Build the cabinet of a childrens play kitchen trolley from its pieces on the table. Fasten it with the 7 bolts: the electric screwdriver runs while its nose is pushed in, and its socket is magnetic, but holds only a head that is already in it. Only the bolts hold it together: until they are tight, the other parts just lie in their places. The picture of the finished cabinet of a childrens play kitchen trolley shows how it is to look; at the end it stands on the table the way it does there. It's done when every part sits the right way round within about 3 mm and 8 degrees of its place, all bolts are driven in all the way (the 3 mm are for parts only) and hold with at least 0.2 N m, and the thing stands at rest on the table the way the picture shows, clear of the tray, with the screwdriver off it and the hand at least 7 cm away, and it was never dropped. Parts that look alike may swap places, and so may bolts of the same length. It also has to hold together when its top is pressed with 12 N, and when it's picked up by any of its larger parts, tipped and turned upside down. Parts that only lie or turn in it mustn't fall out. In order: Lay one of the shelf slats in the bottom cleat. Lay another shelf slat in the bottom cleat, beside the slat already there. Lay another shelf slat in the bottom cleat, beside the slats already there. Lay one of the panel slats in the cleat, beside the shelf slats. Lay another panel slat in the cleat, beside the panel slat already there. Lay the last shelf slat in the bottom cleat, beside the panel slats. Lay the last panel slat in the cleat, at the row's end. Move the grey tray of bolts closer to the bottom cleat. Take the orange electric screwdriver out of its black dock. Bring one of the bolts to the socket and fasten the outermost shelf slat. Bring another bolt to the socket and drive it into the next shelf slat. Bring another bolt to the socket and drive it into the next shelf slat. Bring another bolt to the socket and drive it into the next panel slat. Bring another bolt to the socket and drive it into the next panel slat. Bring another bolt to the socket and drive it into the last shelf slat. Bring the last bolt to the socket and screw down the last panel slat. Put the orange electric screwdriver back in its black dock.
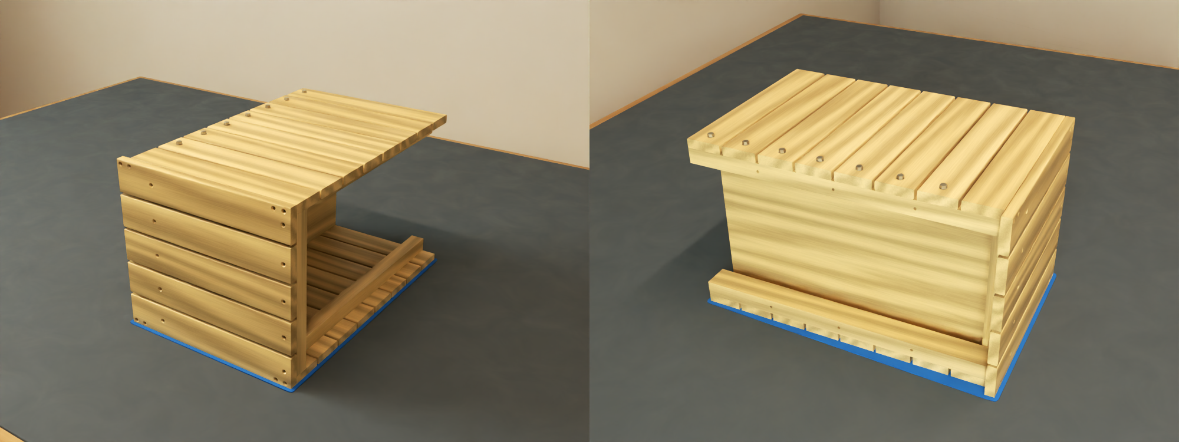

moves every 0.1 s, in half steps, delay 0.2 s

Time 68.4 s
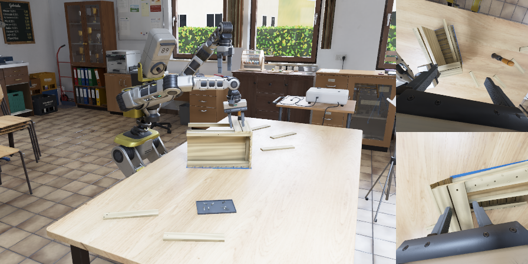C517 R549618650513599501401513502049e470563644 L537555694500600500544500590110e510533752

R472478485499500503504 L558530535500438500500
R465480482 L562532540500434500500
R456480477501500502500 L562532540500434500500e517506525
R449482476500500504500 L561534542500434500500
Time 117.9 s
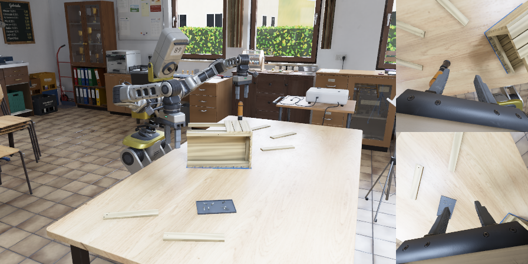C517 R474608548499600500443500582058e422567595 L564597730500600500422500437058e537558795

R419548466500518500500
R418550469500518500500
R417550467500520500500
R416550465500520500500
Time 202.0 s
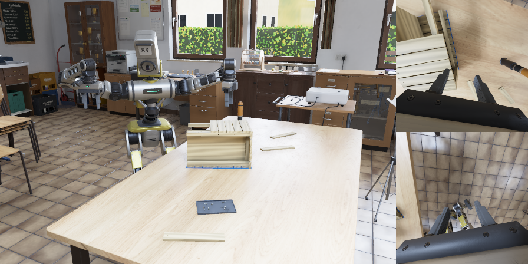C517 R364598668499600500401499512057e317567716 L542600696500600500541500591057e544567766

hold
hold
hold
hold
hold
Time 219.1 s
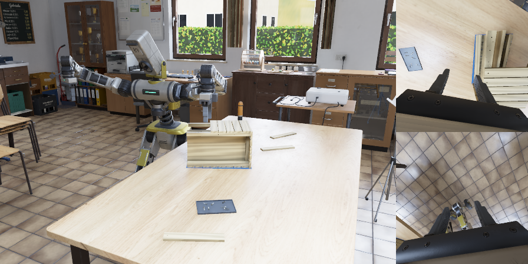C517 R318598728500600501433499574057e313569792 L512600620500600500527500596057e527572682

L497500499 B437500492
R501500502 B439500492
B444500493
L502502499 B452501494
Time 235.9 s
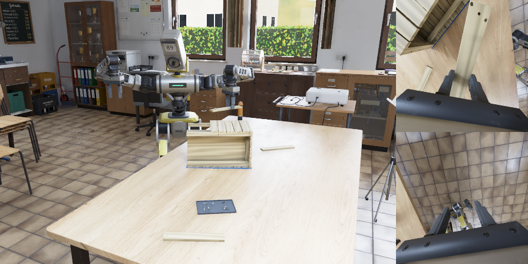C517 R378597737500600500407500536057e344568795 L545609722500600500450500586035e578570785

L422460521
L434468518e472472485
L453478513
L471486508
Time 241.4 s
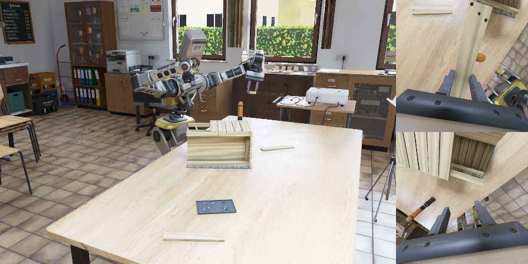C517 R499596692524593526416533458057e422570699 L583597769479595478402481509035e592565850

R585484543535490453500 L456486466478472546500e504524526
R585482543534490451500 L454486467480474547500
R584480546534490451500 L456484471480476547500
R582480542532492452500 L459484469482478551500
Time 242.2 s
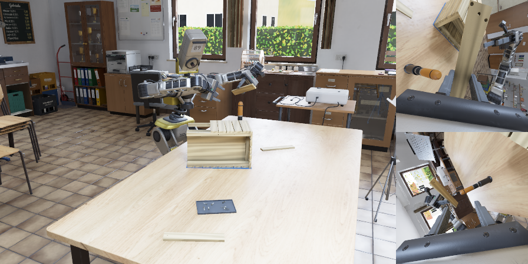C517 R535588711564536568468593481057e432580694 L564590755442553439438422490035e595578859

R561488538518500471500 L461482475487490553500
R548492537512500482500e538518497 L465484478487492548500
R536496535505500491500 L470486480490496543500
R526498526 L479490485493498531500
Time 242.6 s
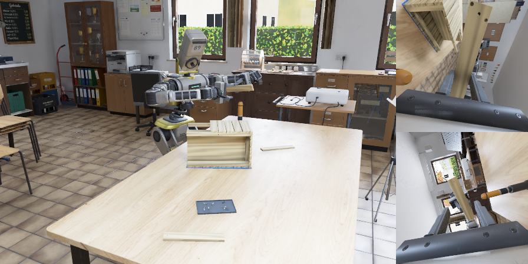C517 R550584719568504573496600498057e442589692 L555586749433522429475403494035e596587859

R516500517 L487494490495498519500
R508500508 L494496496497500510500
hold
R500500500
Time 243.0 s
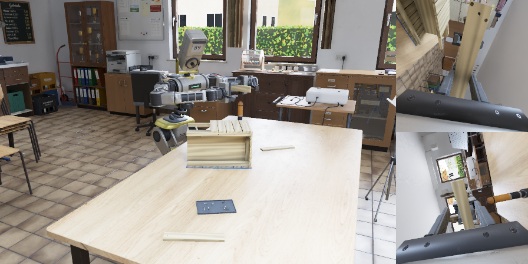C517 R556584725568500573500600500057e447589692 L550584746432501426499400499035e596594857

hold
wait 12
R503500503
R508500508500500500503
R515500515
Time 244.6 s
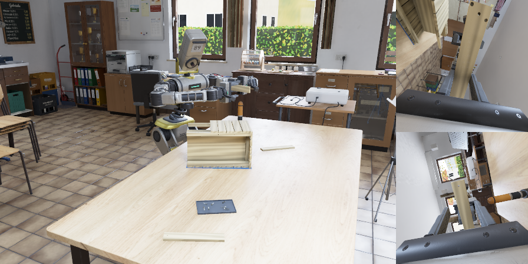C517 R557584725568500573500600500057e447589692 L550584746432500427501400500035e596595857

R523500523499500498496
R526500526
R525500524
R521500519498500501500
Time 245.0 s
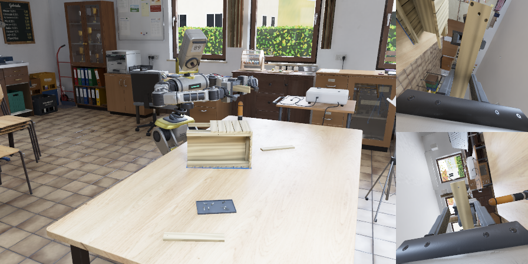C517 R560584728568500573500600500054e450589692 L550584746432500427501400499035e596595857

R515500515
R511500511
R507500506
hold
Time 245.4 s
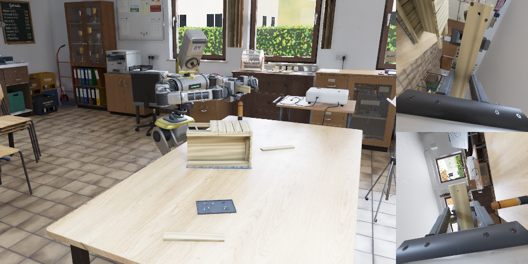C517 R564584733568501573500600499054e455589693 L550584746432500427501400499035e596595857

R501500502
hold
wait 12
R500500500500500500460
R500500500500500500460
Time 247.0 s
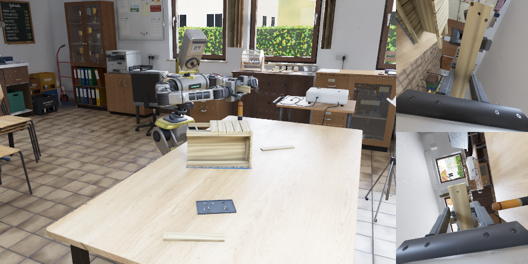C517 R565584734568501573500600499054e456589693 L550584746432500427501400499035e596595857

R500500500500500500460
hold
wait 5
L500500500500500500517
hold
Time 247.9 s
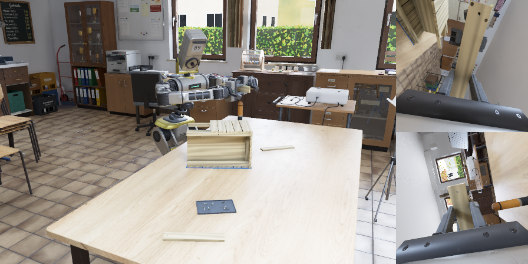C517 R565584733568501573500600499036e456589693 L550584746432500427500400500035e596595857

hold
hold
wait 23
R499500498 L501500502500500500504
R496500495 L503500507
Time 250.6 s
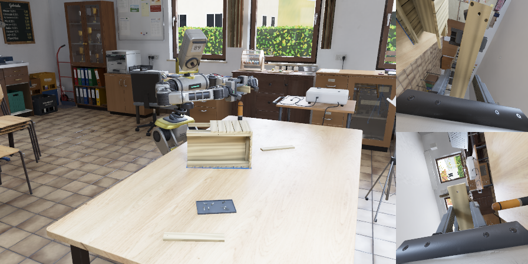C517 R565584734568501573500600499036e456589693 L550584746432500427500400500052e596595857

R492502490 L507500512
R484502483 L515500520
R476504473500502504500 L521498526503500497500
R468508459495504513500 L521494526506500489500
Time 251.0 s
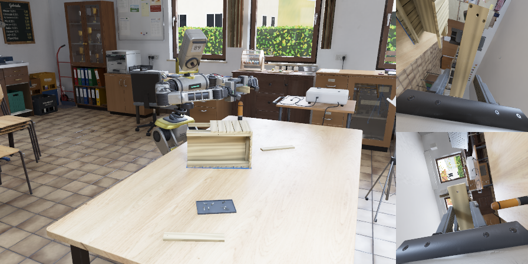C517 R564584732568501573500600499036e455589693 L551584748432500427500400500056e596595858

R461514447492504523500 L516492524510500483505
R457524433488506533500 L508494520514502477500
R454532426484508541500e466450506 L502496516518502471497
R450532421483510544500 L502500514522504465500
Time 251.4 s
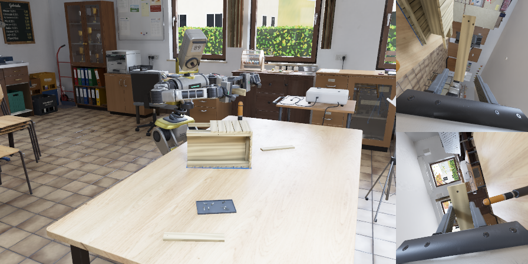C517 R557587722570512571488599495036e448586692 L555582753432510427491401494061e595591864

R449532417483512544500 L503508514524504460500e496440491
R450532415481516544500 L511516515526504459500
R450530415481518544500 L518524518526506459500
R449532417481518544500 L529532523528508458500
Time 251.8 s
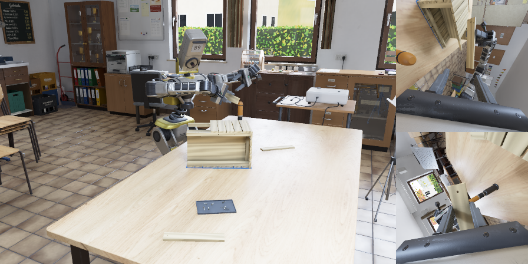C517 R546594705566542562456589486036e441577694 L556583756437540433465409479058e595580863

R449532419481518543500 L539532525528508458500
R449530419480520541500 L547528530529508460500
R449528417479522539500 L554522536530510462500
R448530415477524540500 L560520540530512462500
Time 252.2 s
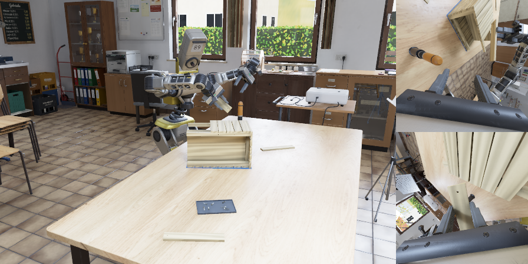C517 R534600687556570545429568483036e440570695 L563590762451570448438430465058e594572860

R448532415477524538500e516474508 L564516545528512463500e490470491
R448530415476524536500 L565516549529512464500
R447528418475524534500 L565514549529512466500
R452530427478524531500 L565514549528510469500
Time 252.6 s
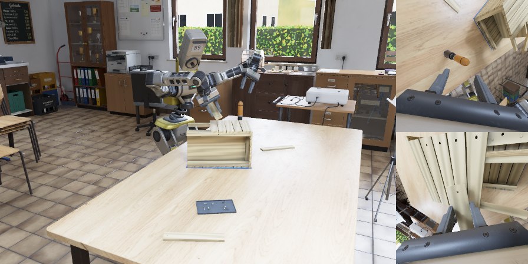C517 R523607668539589523410542489036e442565697 L576594771470590468419459459058e592566857

R459532437480520525500e512506497 L562510550527510472500
R470532454483514518500 L554510547524510475500
R483530470489510511500 L545508540519508479500
R492522486 L534506531515506485500
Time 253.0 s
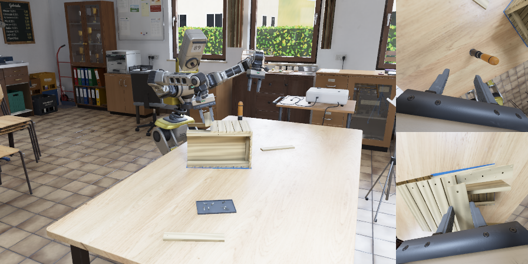C517 R513613653521598504402521499036e445564697 L590596782490599489410486460058e591562856

R498516496 L524504521509504490500
L511502511505502496500
hold
hold
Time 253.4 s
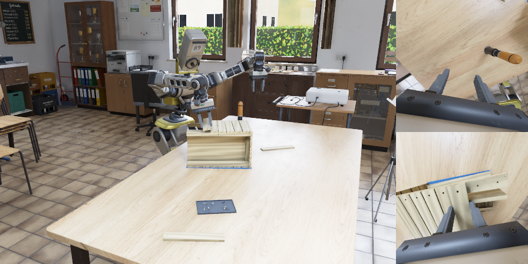C517 R511618650518598500402518502036e445566696 L597597788500600499407499463058e591562857

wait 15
R498502501
R496506502
R496506502e494512496
R498506501
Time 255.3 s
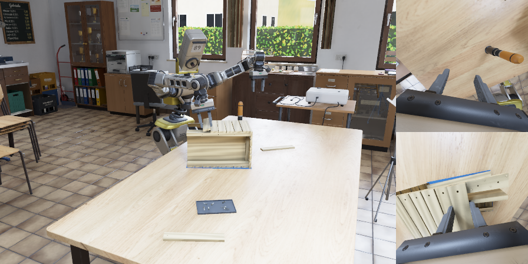C517 R511618650518598500402518501036e445566696 L597597788500600499407499463058e591562857

R497506499
R500504500
hold
hold
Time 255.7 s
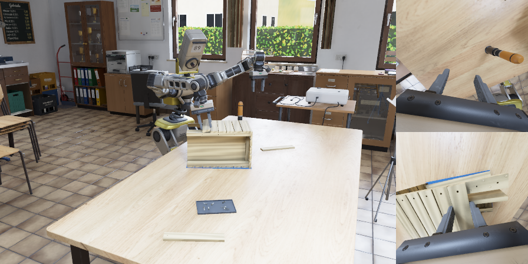C517 R510619650518598500402518501036e444567696 L597597788500600499407499463058e591562857

R500500500
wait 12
R500500500501500502514
hold
hold
R500500500500500500489
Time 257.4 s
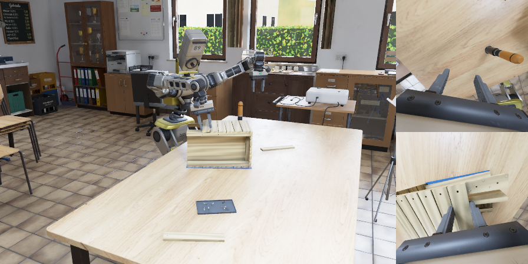C517 R510620650518598500402518502037e444568696 L597597788500600499407499463058e591562857

hold
hold
R500500500500500500505
hold
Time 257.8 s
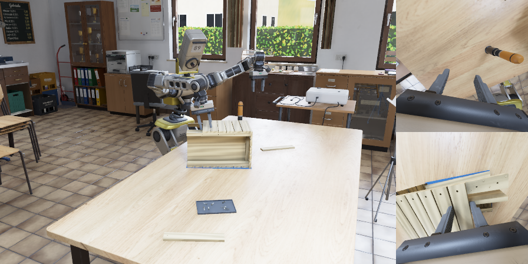C517 R510620650518598500402518502039e444567696 L597597788500600499407499463058e591562857

hold
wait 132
R500500500500500500505 L501500502500498500500
R500494500 L508500508500492500500
R499486503 L519500516499482498500
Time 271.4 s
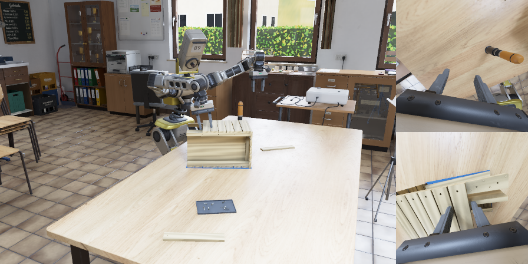C517 R510620650518598500402518502044e444568696 L597597788500600499407499463058e591562857

R500476511498500501500 L535502527500466500500e497500523
R499472520499500503500 L548502537500450500500
R500470532500500504500 L560502547500440500500
R501470545500500504504 L566506551502434499500
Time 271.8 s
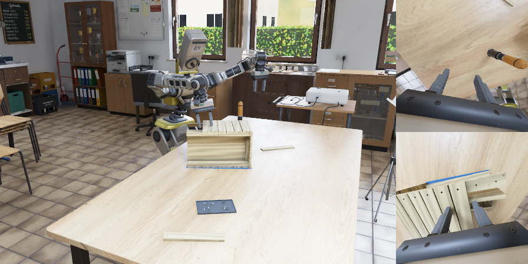C517 R510617651517598500402517502049e444566696 L601598791500600499413500450058e590562860

R499470556500500506500 L570506554502432499500
R501472565501500508500 L568504554500432500500
R500474569501500508497 L567504557500432500500
R502472573501500508500 L567504557499432498500
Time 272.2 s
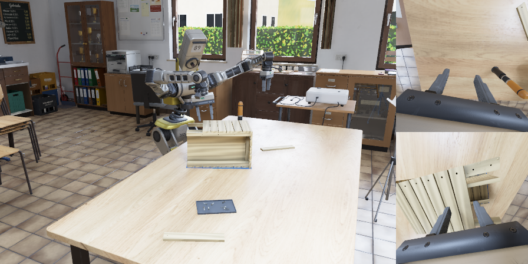C517 R510610661514599499401514502053e441562698 L615599801500600500447500415058e590565866

R500472574501500508500 L569502556501434497500e496500512
R500472574501500508500 L568502554502434499500
R497474572501500508500 L567502552500432500500
R497476571501500508500 L565504553500434500500
